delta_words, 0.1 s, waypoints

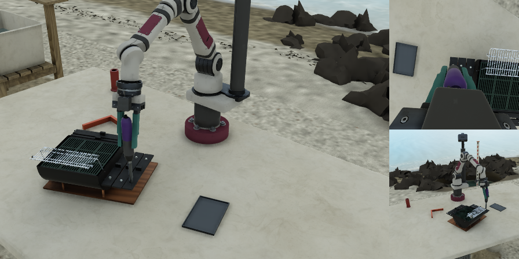R -177 625 1044, -5 97 -24, -97 1 25, 29. Camera 839, 1 49 87, 100 -1 0

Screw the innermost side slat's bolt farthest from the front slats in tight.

R down 4 tipleft 1 close 29
